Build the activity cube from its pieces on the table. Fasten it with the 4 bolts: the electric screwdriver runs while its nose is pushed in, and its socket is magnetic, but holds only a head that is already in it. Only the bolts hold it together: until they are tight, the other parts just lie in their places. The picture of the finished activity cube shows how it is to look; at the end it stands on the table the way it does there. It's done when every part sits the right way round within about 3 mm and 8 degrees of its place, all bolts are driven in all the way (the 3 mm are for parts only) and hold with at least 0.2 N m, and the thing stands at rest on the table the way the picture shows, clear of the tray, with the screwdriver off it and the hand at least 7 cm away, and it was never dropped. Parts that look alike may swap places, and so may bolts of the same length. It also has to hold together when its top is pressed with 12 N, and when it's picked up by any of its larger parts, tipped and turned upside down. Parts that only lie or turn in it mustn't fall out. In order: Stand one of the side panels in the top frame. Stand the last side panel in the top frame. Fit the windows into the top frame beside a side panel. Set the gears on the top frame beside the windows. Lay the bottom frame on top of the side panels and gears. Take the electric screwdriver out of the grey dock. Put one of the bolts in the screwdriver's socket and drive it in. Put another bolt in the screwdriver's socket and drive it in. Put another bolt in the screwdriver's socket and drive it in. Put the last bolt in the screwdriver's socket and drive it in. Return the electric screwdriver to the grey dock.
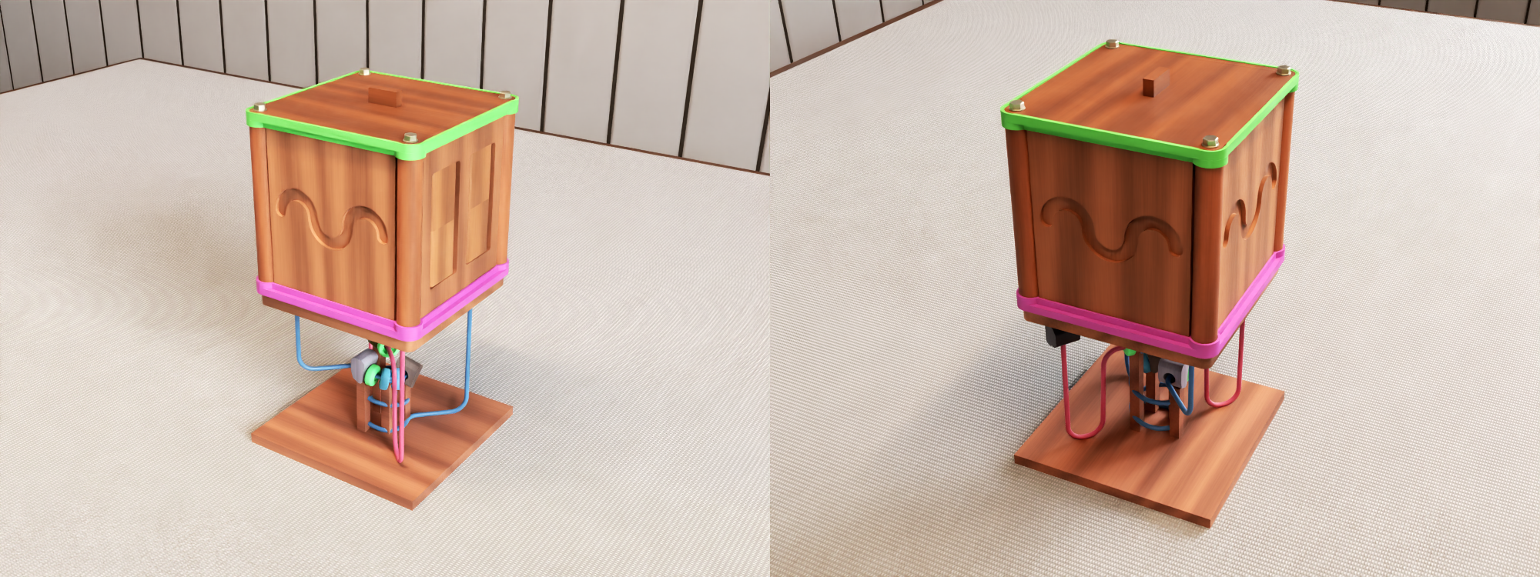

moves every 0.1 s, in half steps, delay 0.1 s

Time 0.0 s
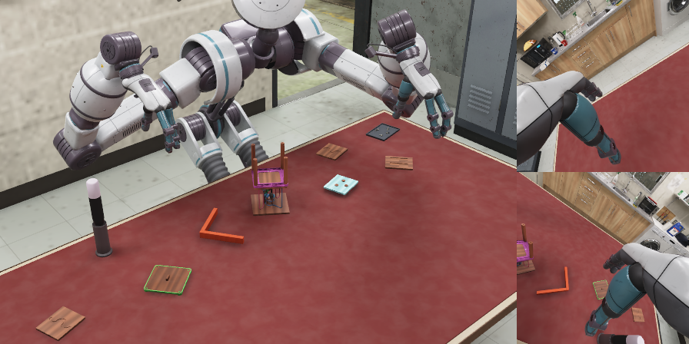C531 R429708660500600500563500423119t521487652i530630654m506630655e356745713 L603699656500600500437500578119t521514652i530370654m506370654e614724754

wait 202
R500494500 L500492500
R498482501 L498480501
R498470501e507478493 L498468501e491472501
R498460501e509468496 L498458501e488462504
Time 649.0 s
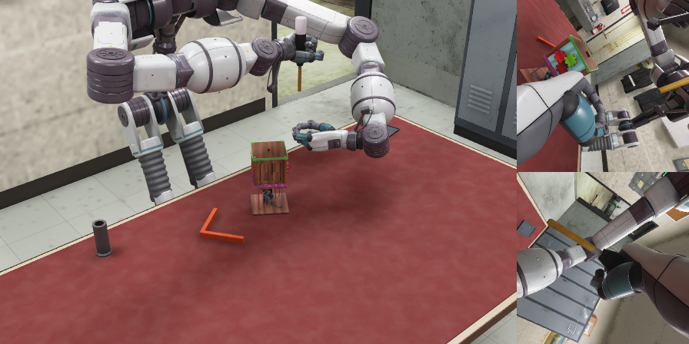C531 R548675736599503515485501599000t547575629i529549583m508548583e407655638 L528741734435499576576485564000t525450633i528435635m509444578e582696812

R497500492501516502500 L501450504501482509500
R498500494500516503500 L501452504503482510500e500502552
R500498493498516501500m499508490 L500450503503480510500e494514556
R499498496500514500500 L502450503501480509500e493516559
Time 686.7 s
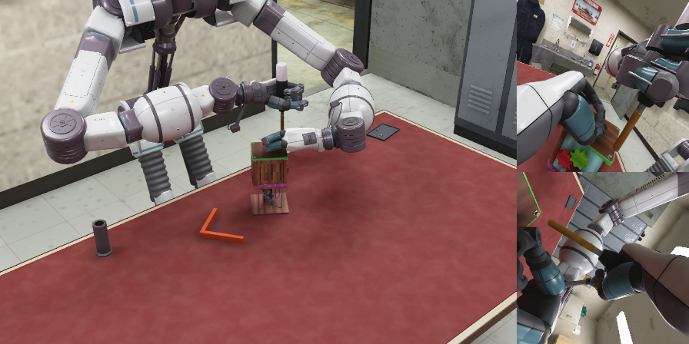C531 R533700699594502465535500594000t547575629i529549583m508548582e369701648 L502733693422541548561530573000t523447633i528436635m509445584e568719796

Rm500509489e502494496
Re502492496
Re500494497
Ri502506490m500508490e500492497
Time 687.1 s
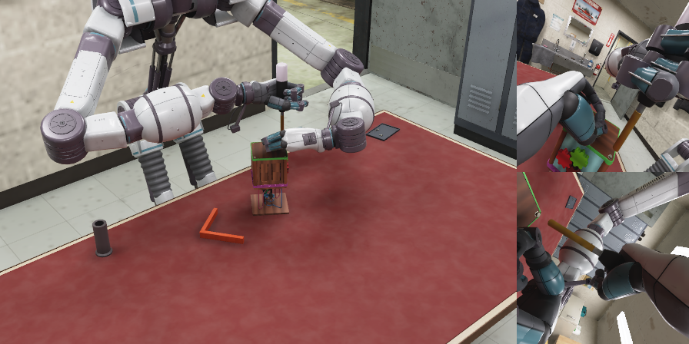C531 R533700699594502465535500594000t547575629i529549583m508548582e369702648 L502733693422541548561529574000t523447633i528436635m509445584e568719796

Re500494497
Rm500509489e502494496
Re502494496
Re500492497
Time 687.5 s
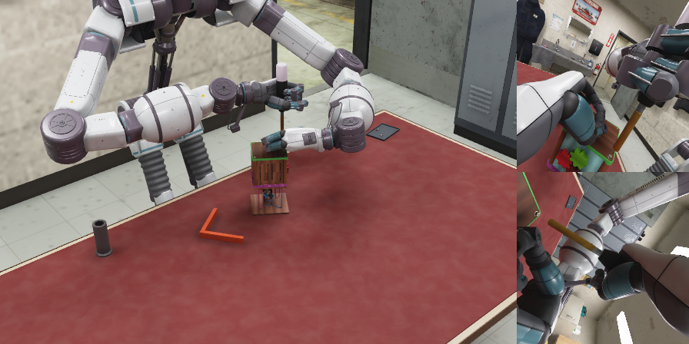C531 R533700699594503465535500594000t548575629i530549583m508548582e369702648 L502733693422541548561529573000t523447633i528436635m509445584e568719796

Ri501506490e500492497
Re500494497
Rm500509490e502494496
Re502492496
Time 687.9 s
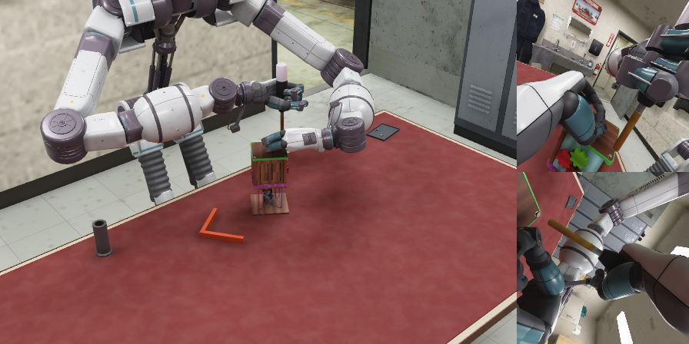C531 R533700699594503465535500594000t548575629i530549583m508548582e369702648 L502733693422541548561529573000t523447633i528436635m509445584e568719796

Ri500506490e500492497
Rm500508490e500494497
Re502494496
Re502494496
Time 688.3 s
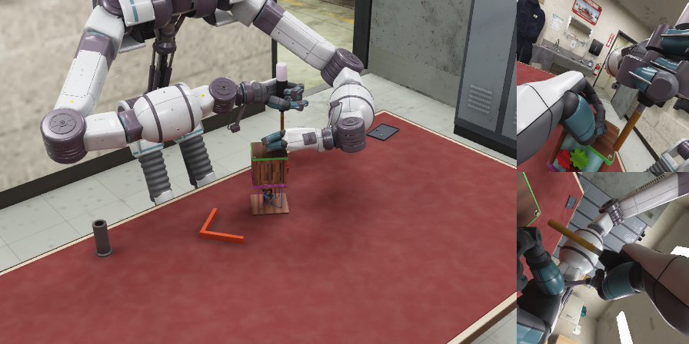C531 R533700699594503465535500594000t547575629i529549583m508548583e369701648 L502733693422541548561530573000t523447633i528436635m509445584e568719796

Re500492497
Re500492497
Re500494497
Re502494496
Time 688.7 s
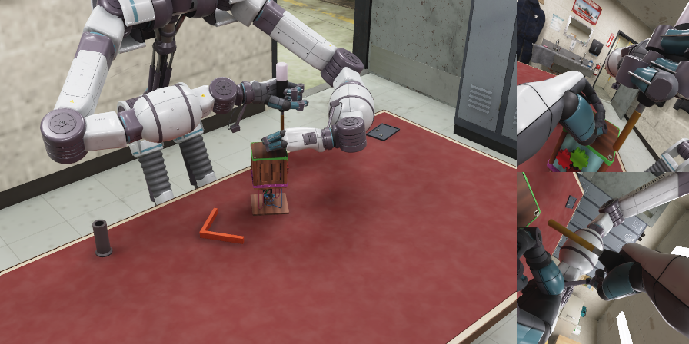C531 R533700699594502465535500594000t547575629i529549583m508548583e369701648 L502733693422541548561530573000t523447633i528436635m509445584e568719796

Re502494496
Re502494496
Re500492497
Re500492497
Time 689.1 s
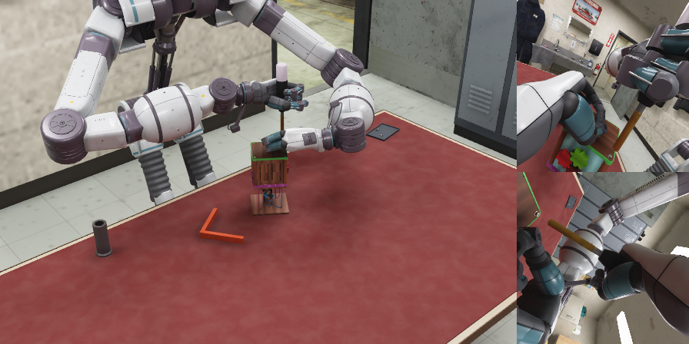C531 R533700699594503465535500594000t547575629i529549583m508548583e369702648 L502733693422541548561529574000t523447633i528436635m509445584e568719796

Re500494497
Re502494496
Re502492496
Re500492497
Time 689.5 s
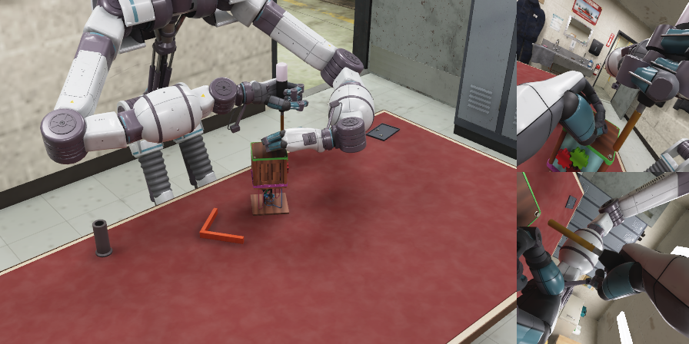C531 R533700699594502465535500594000t547575629i529549583m508548583e369702648 L502733693422541548561529573000t523447633i528436635m509445584e568719796

Ri501506490e500494497
Re502494496 L498498501
Re502494496 L498494501
Re502494496 L500486500
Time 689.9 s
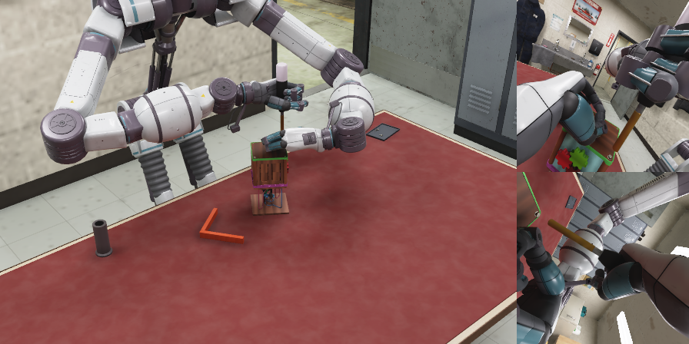C531 R533700699594503465535500594000t547575629i529549583m508548583e369702648 L502733693422541548561529574000t523447633i528436635m509445584e568719796

Re503492498 L503480500
R501496502e502490496 L516472496502498499500t502496497i501504497m500500502
R503490500e504488495 L536466492503494498500t501503499i500497499m500502505
R506486501e509484491 L557472491508482497500t501507500i499493500m500502506
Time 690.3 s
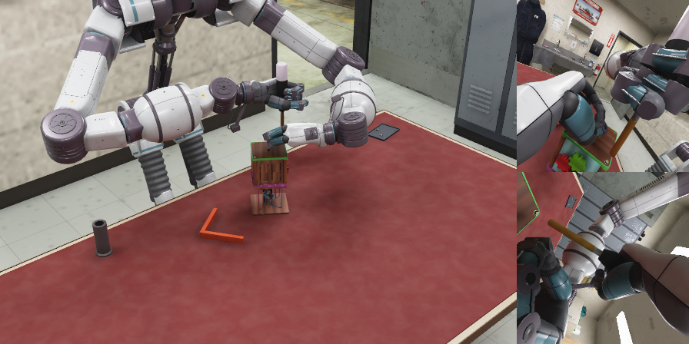C531 R533700699594502465535500594000t547575629i529549583m508548583e370701648 L504728693422541547560529574000t523448632i528436635m509446585e569717796

R508480501e515480489 L569482493514472495500t501507501m500502505
R514470505e521476488 L575486495515466494500m500500503
R516464506501502502500e527474486 L575488498515466494500m500499502
R518462502501504502500 L576492502517466493500i500499500
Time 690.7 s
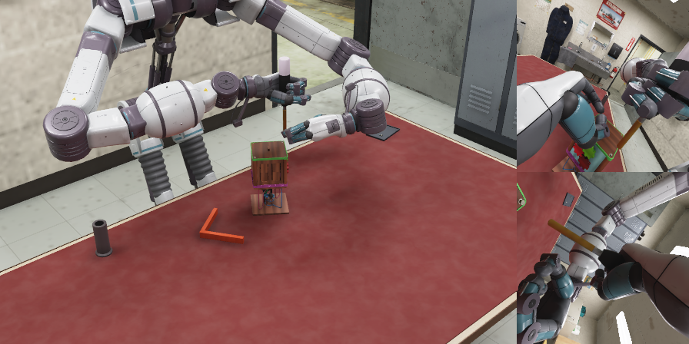C531 R535695699594502465535500594000t547575629i529549583m508548583e372699646 L519724690416541535545519587000t524454633i527429635m509448591e574711804

R518462502m499508490 L573496506517464493500m500499502
R517460500 L573496509516464491500m500499501
R517462500500502503500 L570498511515466494500
R519462499500504503500m500508490 L569498514515466494500e518460563
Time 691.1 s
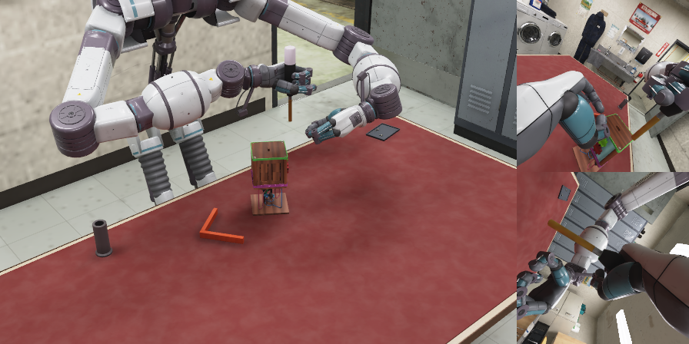C531 R539687699593503464536500593000t547575629i529549583m507548582e378694644 L534723691411542518523505597000t524455633i527428635m509446593e579705817

R520462500 L567502518517466493500
R519462499500504500500 L567502521516464491500
R518462497 L562504522516464491500
R518462497501502502500e524470492 L561504523516466491500
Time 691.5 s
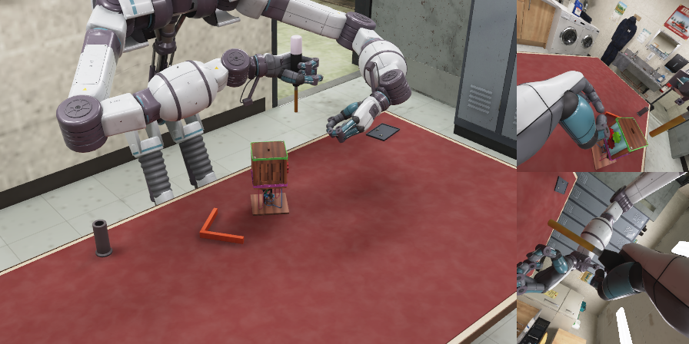C531 R543680698592502461539500592000t547575629i529549583m507548582e384689642 L548724693411545501497493600000t524455633i527428635m509446593e582697830

R518460497501502502500e524466492 L560504526516466491500
R518462494501504502500e523468491 L558508530517466493500
R519466492501504502500 L555510532517466493500
R519464489501504502500 L553510533516466491500
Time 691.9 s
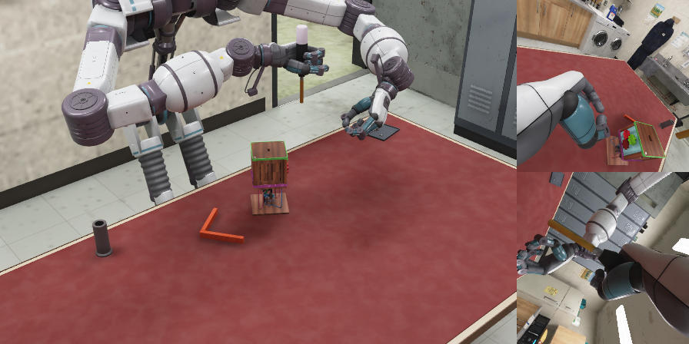C531 R547672697591502459541500591000t547575629i529549583m507548582e389684640 L561726698415551485472481594000t524455633i527428635m509446593e584688842

R518462487501504502500 L550510535516466491500
R516464484501504502500 L548514539517466493500
R514466482501504502500 L548514542517466493500e496454552
R514468478498506501500e511468495 L546514543517466493500
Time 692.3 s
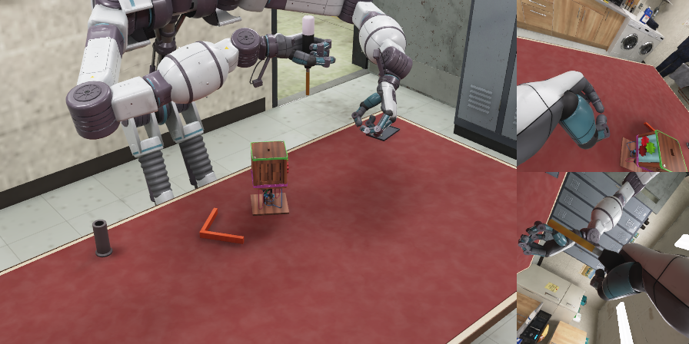C531 R551664694590503457543500590000t547575629i529549583m507548582e393679639 L573729705424558472449473582000t524455633i527428635m509446593e583680854

R514472475498506501500 L543514546516466491500
R512474472501506502500m501508490 L539516548516466491500
R509482469 L539520551519466492500
R506484464501504502500 L538520549519466492500
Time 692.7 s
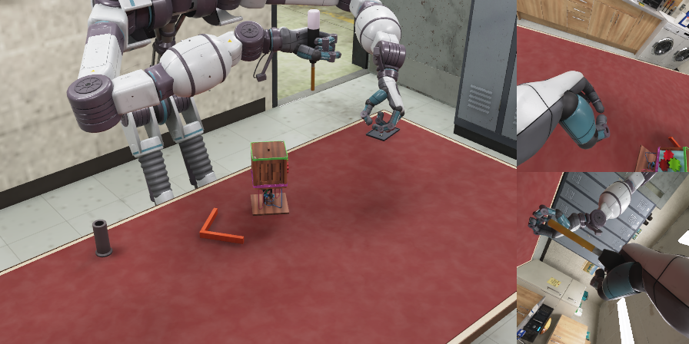C531 R554659688588502453547500588000t547575629i529549583m508548583e395674638 L582733714436566461429468563000t524455633i527428635m509446593e582672864

R504490460500506500500 L535522552517466493500
R500498458501506502500m500508490 L531524554517466493500
R496502461501506502500 L531522557519466492500
R492504461 L526522557519466492500
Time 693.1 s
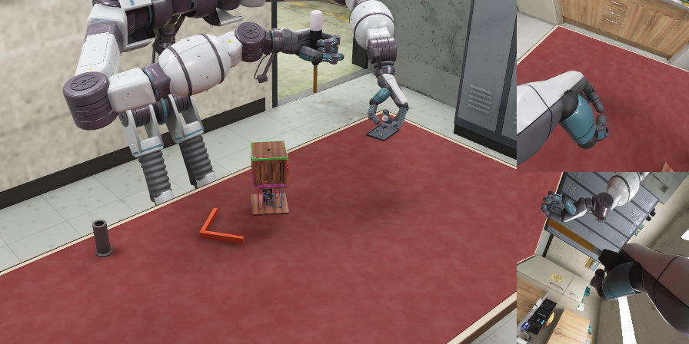C531 R554657679586502450550500586000t547575629i530549583m508548583e392671638 L592738726452575455413466535000t524455633i527428635m509446593e578667874

R490512463501504502500 L524526561517466493500
R490512463501504502500 L523528562517466493500
R490514465501504502500 L522528565520466493500
R490516465500504503500 L519530565520466493500
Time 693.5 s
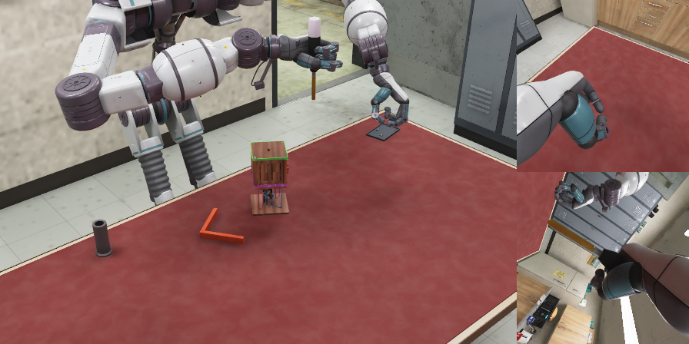C531 R552660671585502447553500585000t547575629i530549583m508548583e387672638 L598744740468583454406468508000t524455633i527428635m509446593e576665879

R488518467500504503500 L519532568519466492500
R488520467501504502500 L515534573519466492500
R488522469 L512536575518466494500
R488522469501502502500m499508490 L510538576518466494500
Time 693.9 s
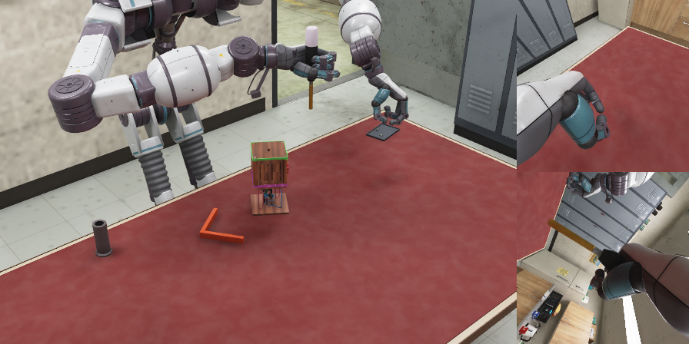C531 R549664664584502446554500584000t547575629i530549583m508548583e383673638 L602750753482589457405473484000t524455633i527428635m509446593e574664882

R486522471500504500500 L509540577520466493500
R486524471 L506542580520466493500
R487526472501502502500 L504544581520466493500
R487524472501502502500m500508490 L502544582520466493500
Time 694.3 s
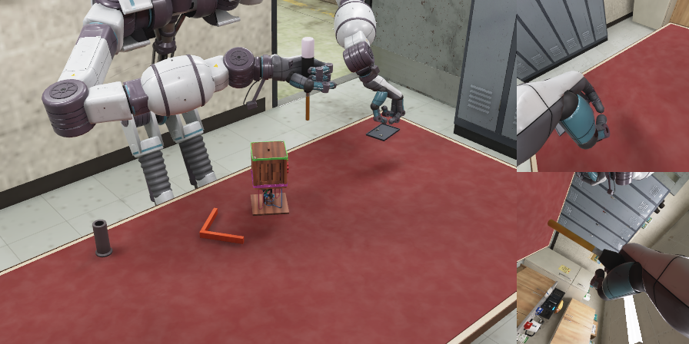C531 R547669658583502444556500583000t547575629i529549583m507548582e378677639 L605758770497594466411481458000t524455633i527428635m509446593e573664885

R486528473 L501546583518466494500
R486528473501502502500 L497548586519464496500
R486526473501504502500 L496550587521464495500
R485530476 L492554585520466493500
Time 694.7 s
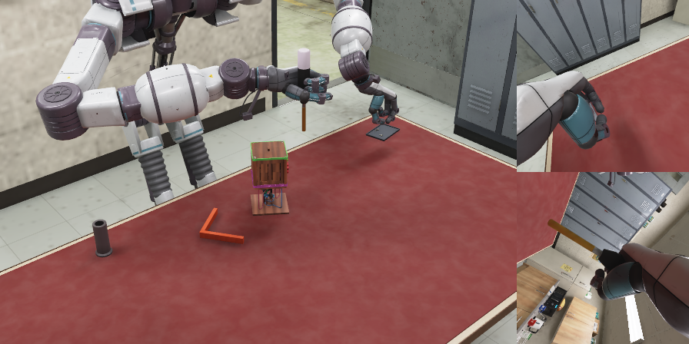C531 R544675652582502443557500582000t547575629i529549583m507548582e374679640 L606767788508597478424492435000t524455633i527428635m509446593e572665886

R486528478 L491556583518468494500e506514488
R488524484 L490552571515478497500
R492522486 L491544556509488499500
R495510494 L492534537
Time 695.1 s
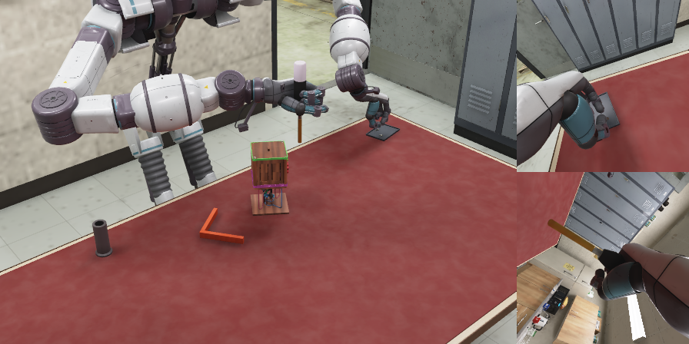C531 R541681648581502442558500581000t547575629i529549583m507548582e370683641 L605778804516598490438502422000t524455633i527428635m509446593e572667885

R498510497 L495524521
Ri502506489 L496512508
hold
hold
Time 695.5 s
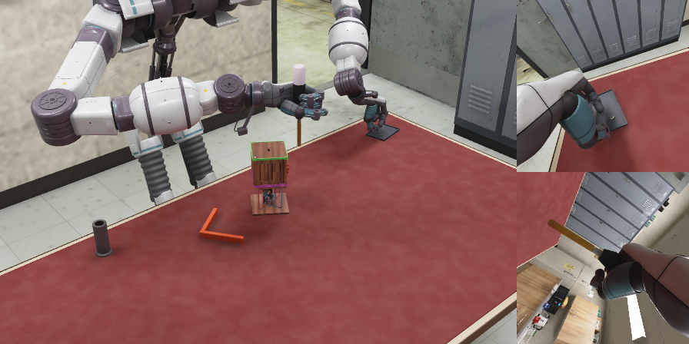C531 R540683647581502442558500581000t548575629i530549583m507548582e369685642 L604782808516598491439503421000t524455633i527428635m509446593e572668886

Rm500508490 L500500500
Ri501506490m500509490
hold
Rm500508490
hold
hold
Rm500509490
hold
Ri500506490m500508490
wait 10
Ri501506490
hold
hold
hold
hold
hold
hold
hold
hold
hold
L500502500t500502500i500498500
L503504498t500503500
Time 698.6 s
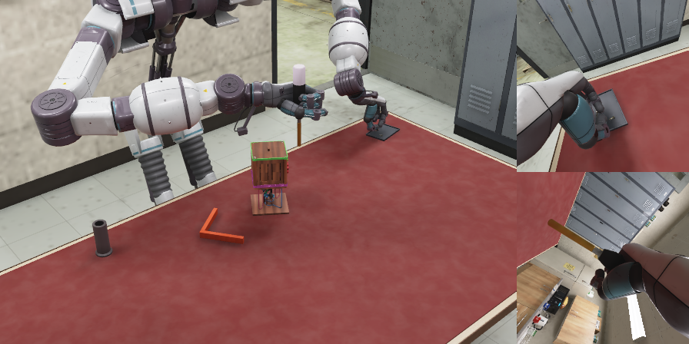C531 R540683647581502442558500581000t547575629i529549583m508548582e369685642 L604782808516598491439503421000t524455633i527428635m509446593e572668886

L507508493
L510514490
L512518489
L511518492
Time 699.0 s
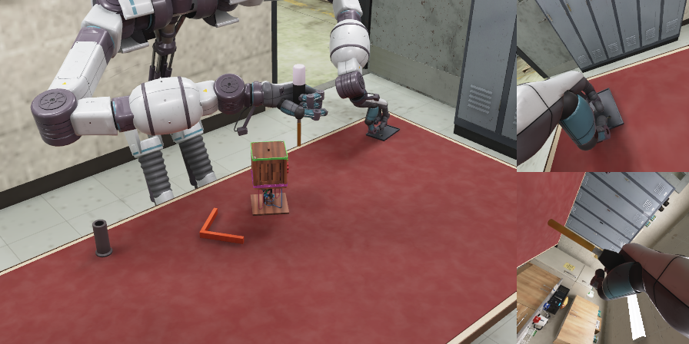C531 R540683647581502442558500581000t547575629i529549583m508548582e369685642 L606785806515598491439503421002t524458633i527426635m509446593e573669884

L505514494
hold
L500502500
hold
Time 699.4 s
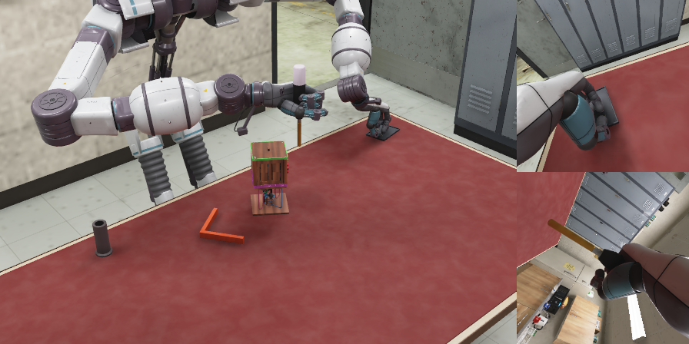C531 R540683647581502442558500581000t547575629i529549583m508548582e369685642 L607787805515598491439503421002t524458633i527426635m509446593e574671882

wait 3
L500504500
L500506500
L500508500
L500508500
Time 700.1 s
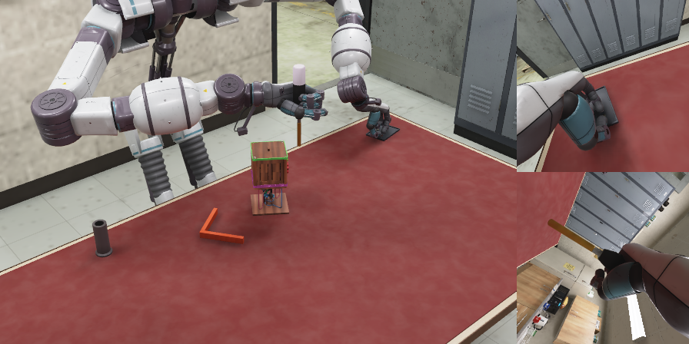C531 R540683647581502442558500581000t547575629i529549583m508548582e369685642 L607788805516598491439503421002t524458633i527426635m509446593e574672882

L500500500
hold
hold
L500500500
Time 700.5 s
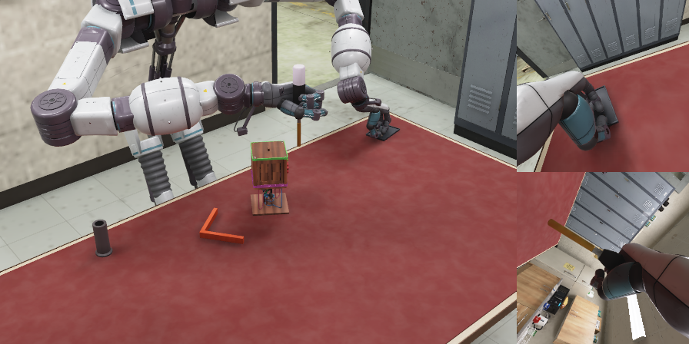C531 R540683647581502442558500581000t547575629i529549583m508548582e369685642 L607788805515598491439503421001t525458633i527426635m509446593e574672882

hold
Lt499500501
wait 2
L501500504
L503500508
L505500506t500501500
L505500506
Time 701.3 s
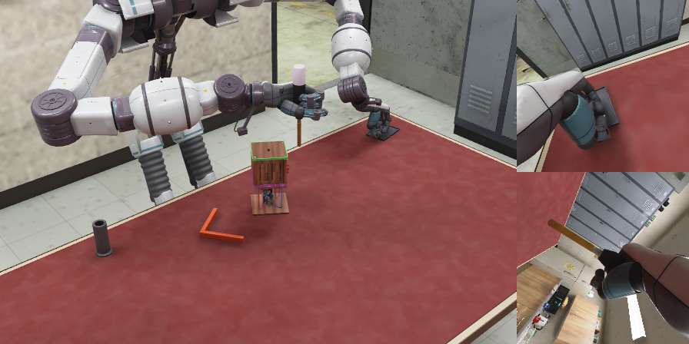C531 R540683647581502442558500581000t547575629i529549583m508548582e369685642 L608788806515598491439503421001t524458634i527426635m509446593e573671882

L505500506
L505500506
L504500505
L504500505
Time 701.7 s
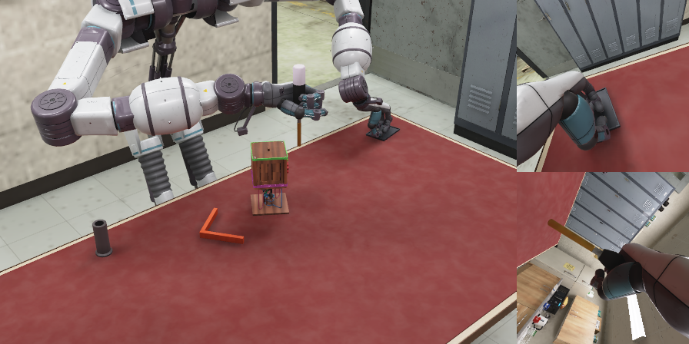C531 R540683647581502442558500581000t547575629i529549583m508548582e369685642 L609788807516598491439503421002t524458634i527426635m509446593e573671883

hold
hold
hold
hold
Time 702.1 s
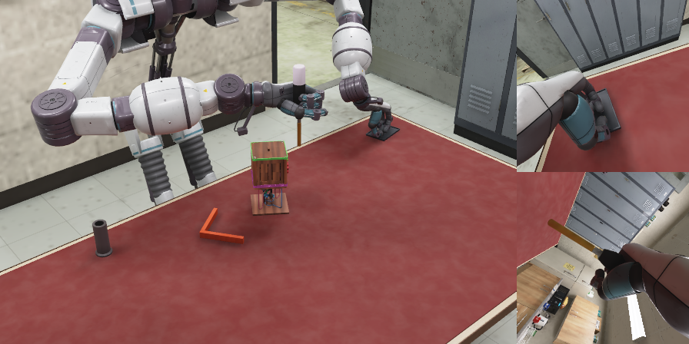C531 R540683647581502442558500581000t547575629i529549583m508548582e369685642 L609788808516598491439503421002t524458634i527426635m509446593e573671883

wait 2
L500498500
L500494500
L500492500
L498488501
L497484502
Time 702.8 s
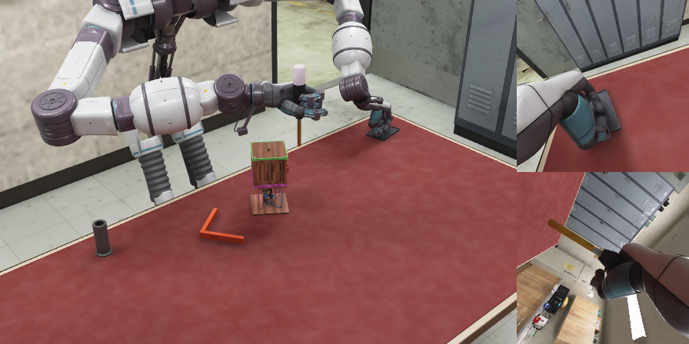C531 R540683647581502442558500581000t547575629i529549583m508548582e369685642 L609787808516598491439503421002t524458634i527426635m509446593e573670883

L495482504
L492480506
Rm499508490 L489482508
L489486508
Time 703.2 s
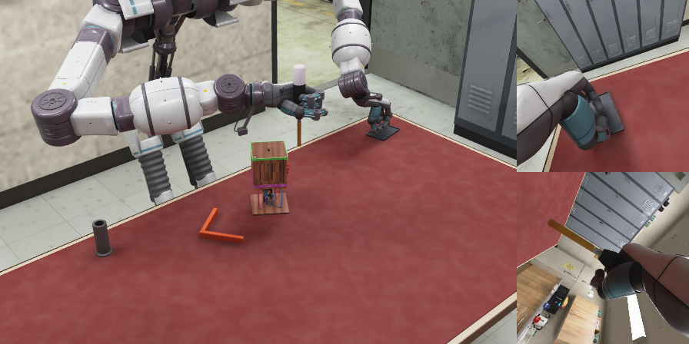C531 R540683647581502442558500581000t547575629i529549583m508548582e369685642 L608784808516598491439503421002t524458634i527426635m509446593e572668885

L492492506
Ri501507491m500508490
L498500501
hold
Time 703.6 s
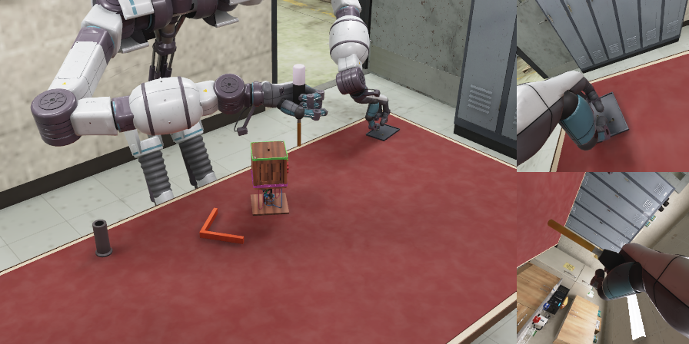C531 R540683647581502442558500581000t547575629i529549583m507548582e369685642 L606782810516598491439503421002t524458634i527426635m509446593e571667887

hold
hold
hold
Ri501506490
hold
hold
hold
hold
hold
hold
Rm501508490
hold
hold
Rm500508490
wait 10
Ri501506489m499508490
hold
hold
hold
Rm500508490 Lt500499500
L502504499500498500500
L502508496500494500500t501495498i501504498m500500499
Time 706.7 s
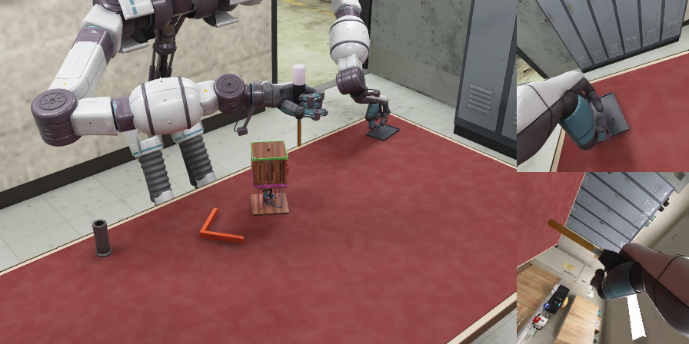C531 R540683647581502442558500581000t547576628i530549583m507548582e369685642 L606782810516598491439503421002t524458634i527426635m509446593e571667887

L503514490502490499500t501491496i501508496m500500496
L503520488502488499500t502487494i502512494
L505522489500488500500i501509496m500500496
L503520493500492500500t499505503i499495504m500500503
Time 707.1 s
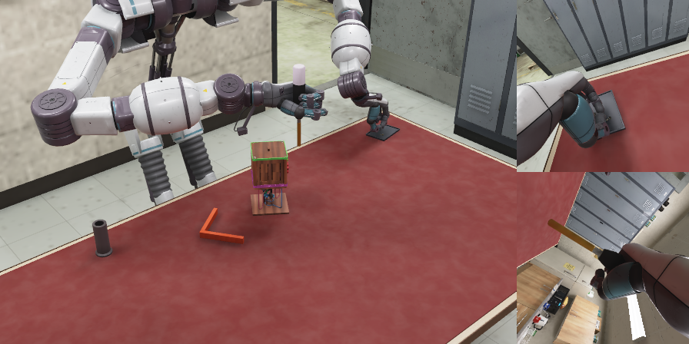C531 R540683647581502442558500581000t547576628i530549583m507548582e369685642 L607784808517598493444503417000t525450630i528433632m509446589e573670883

L502512499m500500503
hold
Lm500500502
hold
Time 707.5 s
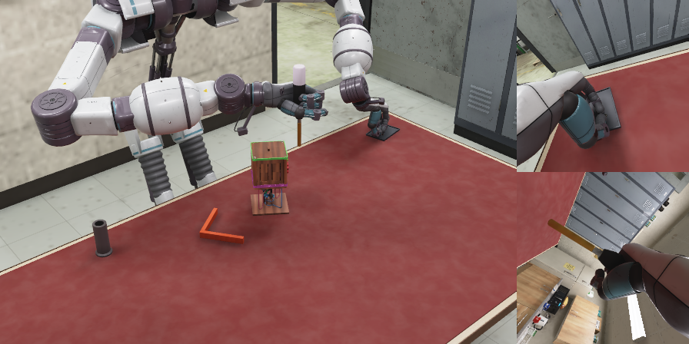C531 R540683647581502442558500581000t547576628i530549583m507548582e369685642 L607787807517598493447503415000t524454633i527429636m509446591e574672881

hold
hold
L500502500
L500506500
L500508500
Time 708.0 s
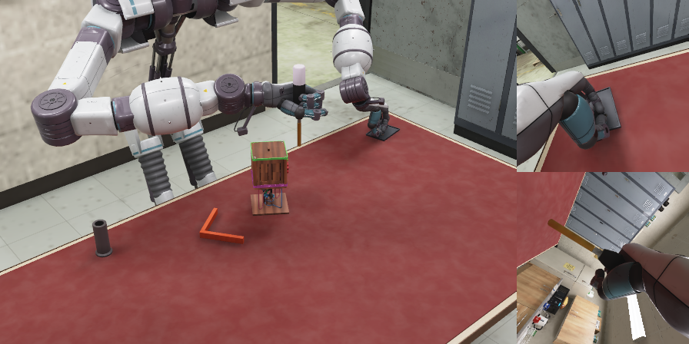C531 R540683647581502442558500581000t547576628i530549583m507548582e369685642 L607788807517598493447503415000t524455633i527428636m509446593e574672881

L498508501
Rm501508490 L498506501
L500500500
hold
Rm500508490
